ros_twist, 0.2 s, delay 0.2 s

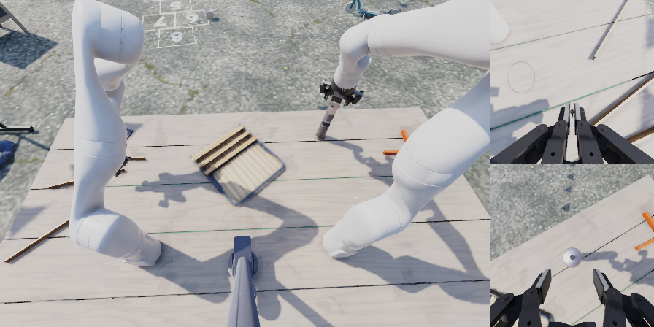R 512 -362 253, 36 -21 -91, -51 -86 0, 63. L 339 469 97, -44 22 -87, 32 94 7, 6. Camera -92 -3 811, 52 -2 -85, -4 -100 0

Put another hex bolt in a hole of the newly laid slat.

right_twist: {linear: {x: 0.000, y: 0.000, z: 0.000}, angular: {x: 0.00, y: 0.00, z: 0.00}}
right_gripper: {position: 0.063}
left_twist: {linear: {x: -0.048, y: -0.079, z: 0.003}, angular: {x: -0.03, y: 0.20, z: 1.12}}
left_gripper: {position: 0.003}
